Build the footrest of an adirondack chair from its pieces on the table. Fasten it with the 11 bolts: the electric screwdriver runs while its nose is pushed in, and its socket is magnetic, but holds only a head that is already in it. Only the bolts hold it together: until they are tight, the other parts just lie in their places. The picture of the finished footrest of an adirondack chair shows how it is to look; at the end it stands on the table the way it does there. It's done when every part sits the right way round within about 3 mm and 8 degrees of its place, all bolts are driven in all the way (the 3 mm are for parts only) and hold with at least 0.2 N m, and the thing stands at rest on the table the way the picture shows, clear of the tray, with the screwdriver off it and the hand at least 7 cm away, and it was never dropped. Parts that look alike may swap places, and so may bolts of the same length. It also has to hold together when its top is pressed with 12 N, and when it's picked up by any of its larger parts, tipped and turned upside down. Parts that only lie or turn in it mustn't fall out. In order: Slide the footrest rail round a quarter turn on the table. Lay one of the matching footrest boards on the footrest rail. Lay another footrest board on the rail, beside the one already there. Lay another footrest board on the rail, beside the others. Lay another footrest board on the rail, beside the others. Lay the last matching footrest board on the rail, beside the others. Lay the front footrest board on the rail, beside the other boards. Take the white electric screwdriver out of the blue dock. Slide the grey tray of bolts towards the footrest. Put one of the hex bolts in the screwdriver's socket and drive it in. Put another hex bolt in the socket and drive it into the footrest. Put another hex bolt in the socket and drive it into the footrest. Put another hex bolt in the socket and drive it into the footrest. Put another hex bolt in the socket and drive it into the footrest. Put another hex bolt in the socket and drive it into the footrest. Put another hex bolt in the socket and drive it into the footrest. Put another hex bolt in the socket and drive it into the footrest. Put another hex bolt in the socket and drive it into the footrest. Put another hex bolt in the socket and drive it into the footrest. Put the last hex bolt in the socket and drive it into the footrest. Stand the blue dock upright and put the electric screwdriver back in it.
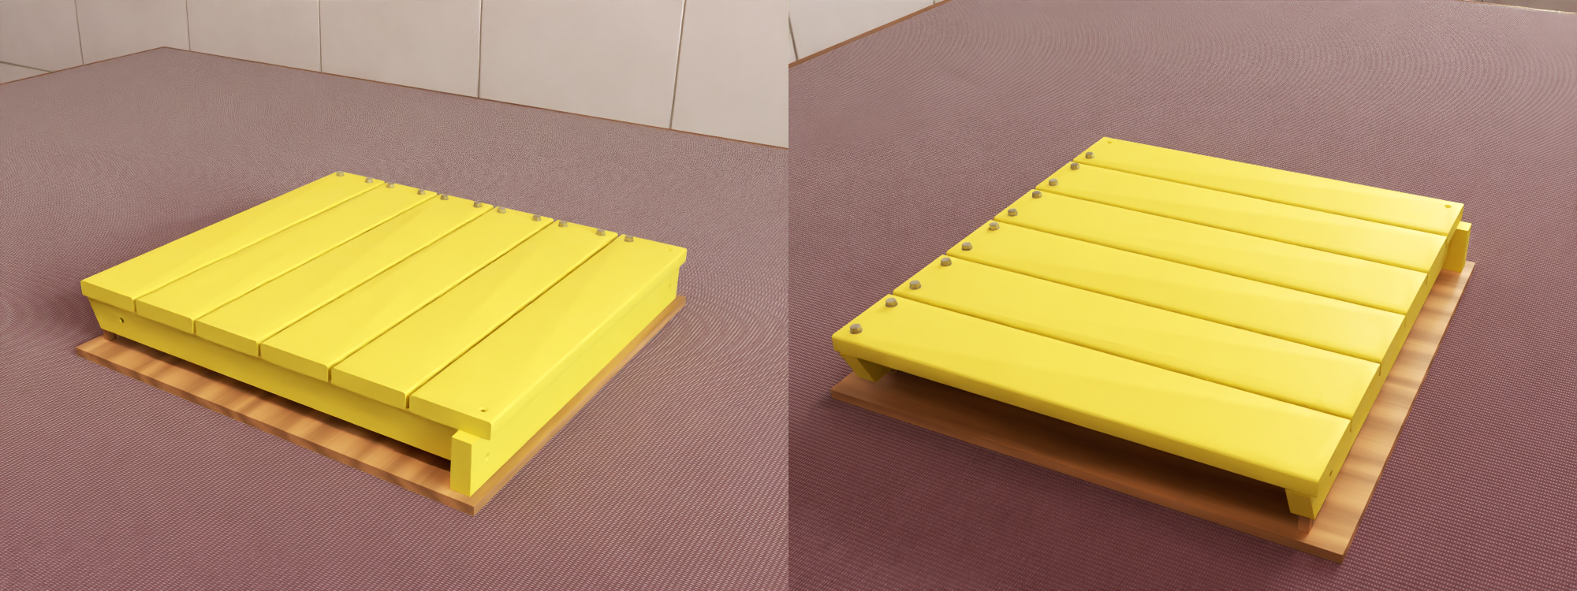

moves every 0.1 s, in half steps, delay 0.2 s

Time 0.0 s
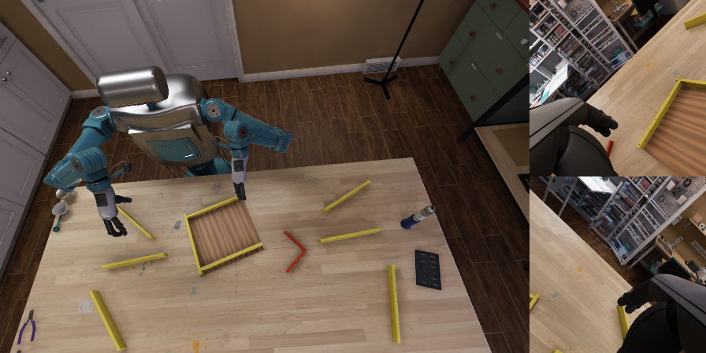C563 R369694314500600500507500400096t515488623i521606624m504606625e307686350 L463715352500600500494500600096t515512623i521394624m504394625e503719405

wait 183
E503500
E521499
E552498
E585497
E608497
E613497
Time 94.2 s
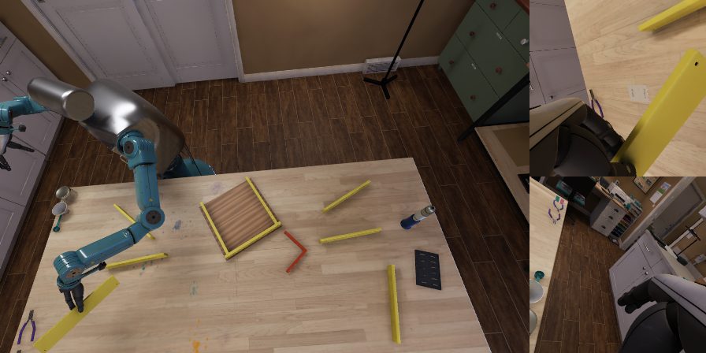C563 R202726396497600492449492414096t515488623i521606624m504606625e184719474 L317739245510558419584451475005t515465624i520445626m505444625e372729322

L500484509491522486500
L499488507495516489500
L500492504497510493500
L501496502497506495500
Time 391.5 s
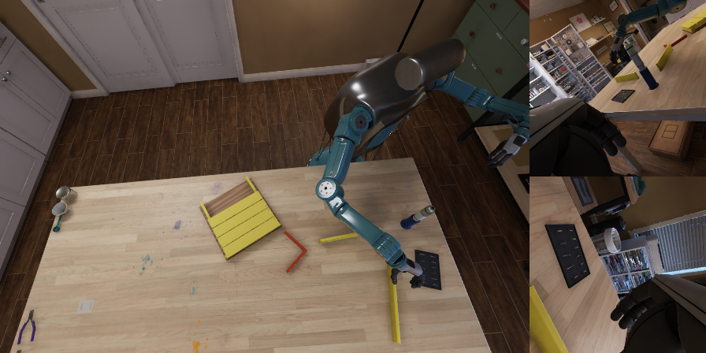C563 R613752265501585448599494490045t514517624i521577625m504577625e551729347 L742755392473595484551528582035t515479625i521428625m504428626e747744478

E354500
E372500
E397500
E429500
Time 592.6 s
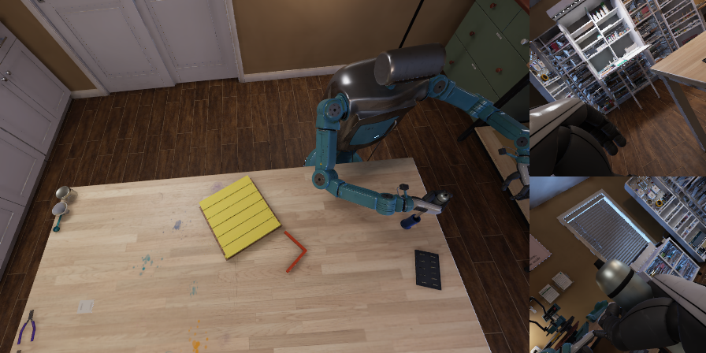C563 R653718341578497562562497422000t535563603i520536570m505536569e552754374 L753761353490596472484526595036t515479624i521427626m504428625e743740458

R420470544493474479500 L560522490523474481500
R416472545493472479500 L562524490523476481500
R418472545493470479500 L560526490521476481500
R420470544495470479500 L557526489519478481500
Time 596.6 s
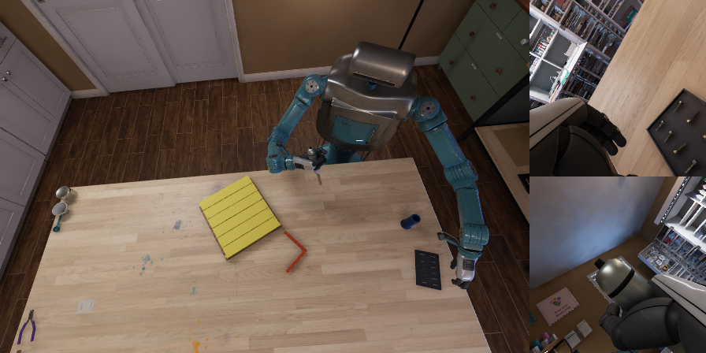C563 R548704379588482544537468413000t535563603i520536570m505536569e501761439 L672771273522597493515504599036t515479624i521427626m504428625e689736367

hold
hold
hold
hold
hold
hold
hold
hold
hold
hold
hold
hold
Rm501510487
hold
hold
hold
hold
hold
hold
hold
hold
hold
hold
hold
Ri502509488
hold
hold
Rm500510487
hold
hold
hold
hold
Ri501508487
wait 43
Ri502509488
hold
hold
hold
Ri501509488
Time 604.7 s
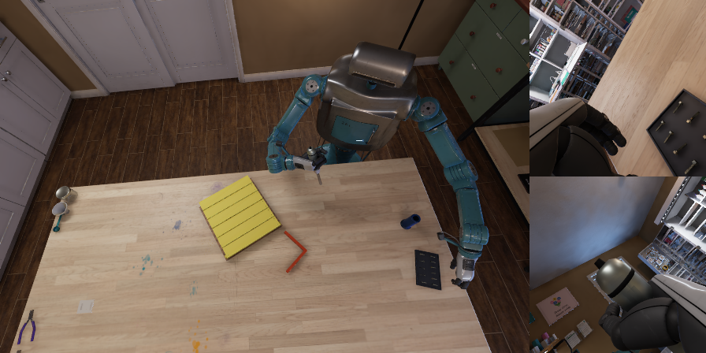C563 R548704379588482544537468413000t535563603i520536570m505536569e501761439 L672771273522597493515504599036t515479624i521427626m504428625e689736367

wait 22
Ri502508487m501509486
hold
hold
Lt500504500i500496499m500495500
Rm500510487 L499504498t500510500i500490499m500489500
L497508499500502500500t500514500i500486500m500485500
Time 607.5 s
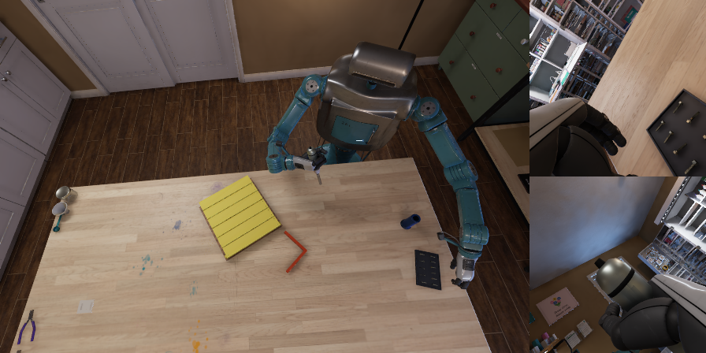C563 R548704379588482544537468413000t536563603i520536569m506536568e501761439 L672771273522597493515504599037t515479624i521427626m504428625e689736367

Ri501509488 L497510499t500517500i500484500m500484500
L497510499500502500500t500517500i500485500m500484500
L497510499500502500500i500489500
L497508499
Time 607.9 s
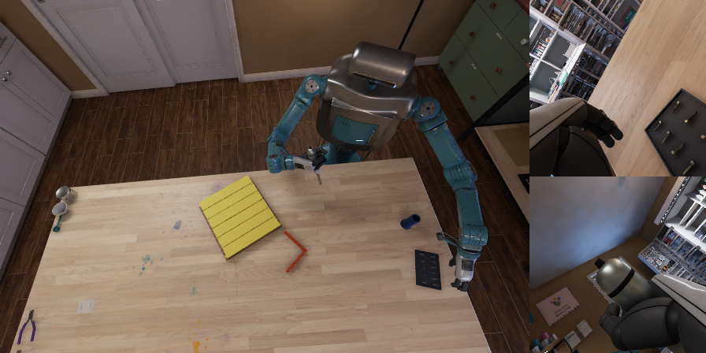C563 R548704379588482544537468413000t536563603i520536569m506536568e501761439 L671773272522597493516504599071t515496624i521410625m504410625e688737367

hold
L500502500
Rm500510488
hold
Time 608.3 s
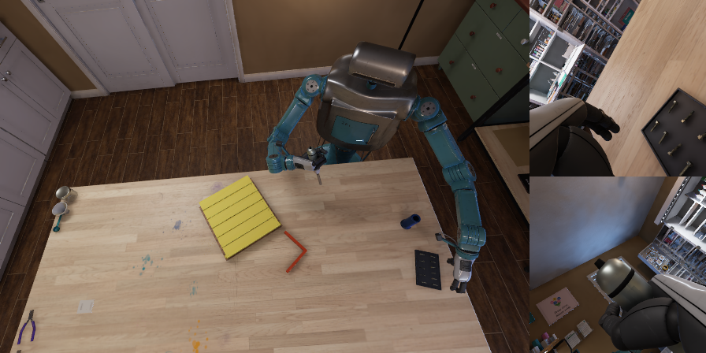C563 R548704379588482544537468413000t535563603i520536569m505536568e501761439 L671774272522597493517504598088t515505624i521401625m504402625e688737367

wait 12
Rm501510488
hold
hold
hold
hold
hold
hold
hold
hold
hold
L500508500
Rm500510487 L500516500
L500528500
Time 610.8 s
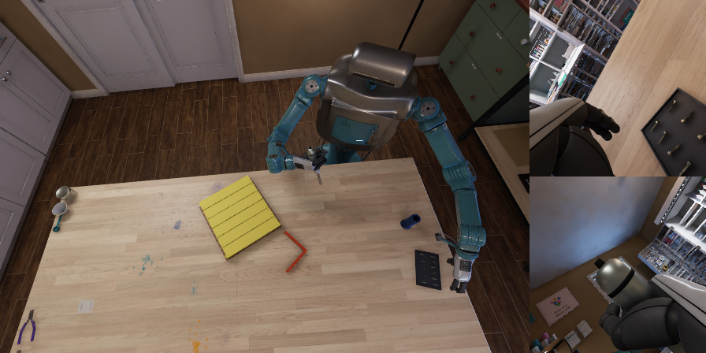C563 R548704379588482544537468413000t535563603i520536569m506536569e501761439 L671775272522597493517504598088t515505624i521401625m504402625e688738367

L502536499
L502538499
L503532501
L501522502
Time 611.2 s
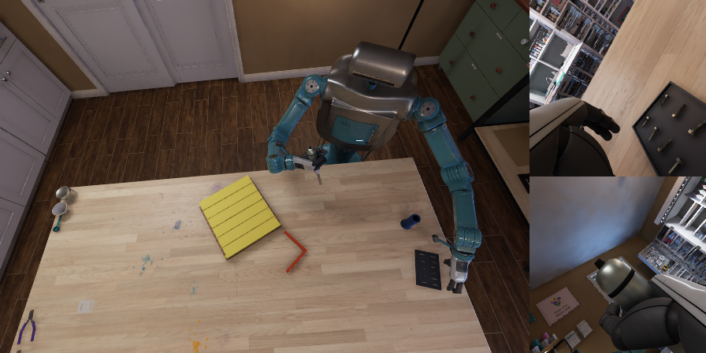C563 R548704379588482544537468413000t535563603i520536569m505536569e501761439 L671782272522597493517503598088t515505624i521401625m504402625e687740368

L501514502
hold
hold
hold
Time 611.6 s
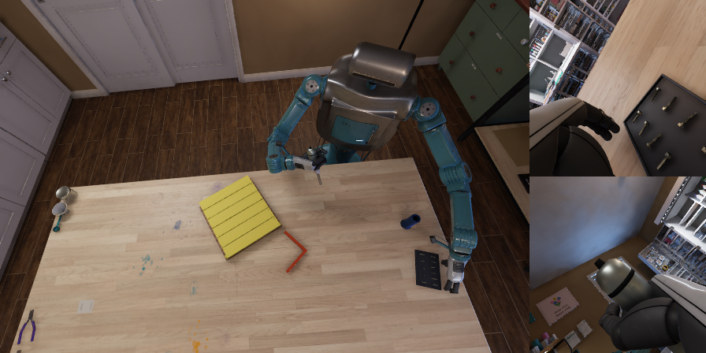C563 R548704379588482544537468413000t535563603i520536569m505536569e501761439 L671785272522597493517504598088t515505624i521401625m504402625e687741368

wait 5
L500500500500502500500
L500502500
L501506502
L501508502
L500508500
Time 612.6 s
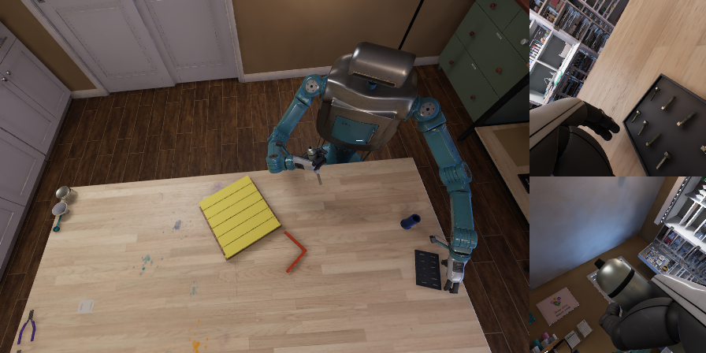C563 R548704379588482544537468413000t535563603i520536569m505536569e501761439 L671785272522597493518503598088t515505624i521401625m504402625e687741369

L500508500
L500510500
L501510502
L500500500
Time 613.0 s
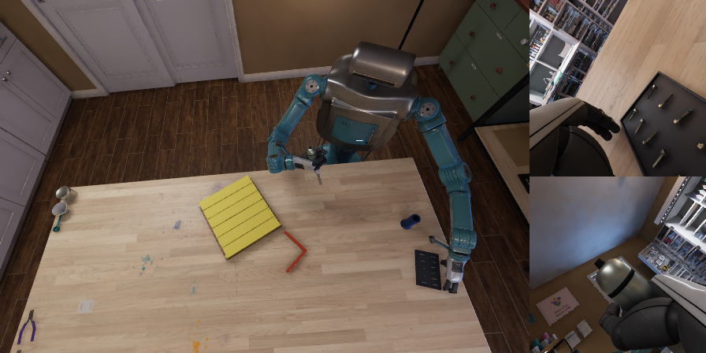C563 R548704379588482544537468413000t535563603i520536569m505536569e501761439 L671787272522597492518504598089t514505624i521401625m504402625e686742369

Lt502499500
hold
Lt502499501
hold
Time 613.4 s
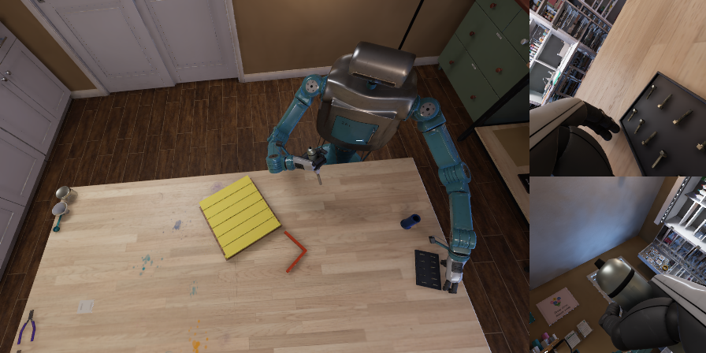C563 R548704379588482544537469413000t535563603i520536569m505536569e501761439 L671787272522597493518503598088t515505624i521401625m504402625e686742368

hold
hold
hold
hold
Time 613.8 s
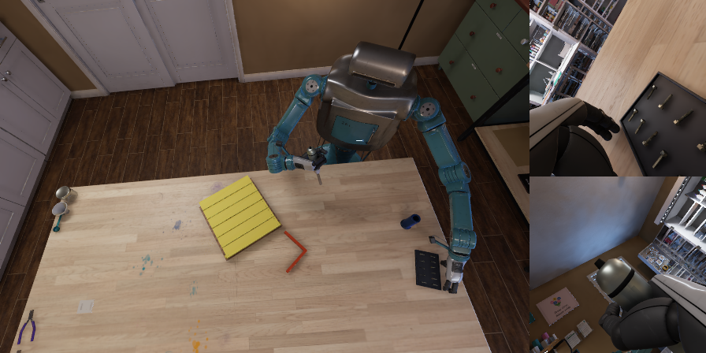C563 R548704379588482544537468413000t535563603i520536569m505536569e501761439 L671787272522597493518503598088t515505625i521401625m504402625e686742368

Lt501499500
Lt501499499
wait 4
L500504500
L500506500
L496510502t501499501
L493514504
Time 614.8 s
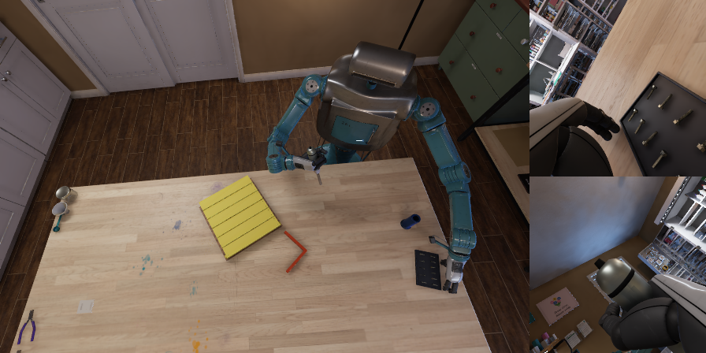C563 R548704379588482544537468413000t535563603i520536569m505536569e501761439 L671787272522597493518503598088t515505624i521401625m504402625e686742368

L483516506
L471518508500504500500
L448518513500510500500t507500501
L424516519500518500500t510500501
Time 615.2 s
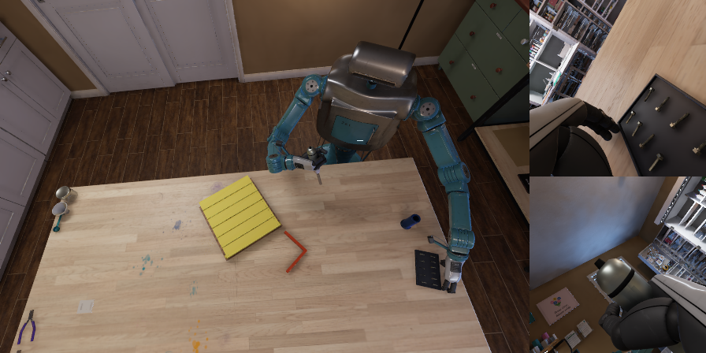C563 R548704379588482544537468413000t535563603i520536569m505536569e502761439 L669787273522597493518503598087t509504624i519401625m504402625e686742368

L402514523499526503500t513500501i505502500
L392512526500532504500t517500501i506503501
L393512528502536504500t519499502i507503501
L401512530501538502500t521498502i505502501
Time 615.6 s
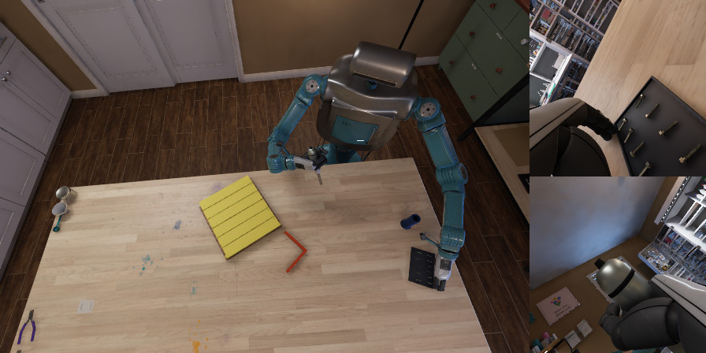C563 R549704379588482544538468413000t535563603i520536569m505536569e502761439 L655787276522597489533503594089t505506623i517401625m504402625e683745369

L408514531501538502500t521497501i505502501
L414514535504538503500t521496501i506502501
L431516533504538503500t519494501i505501500
L437516535502538504500t517494501
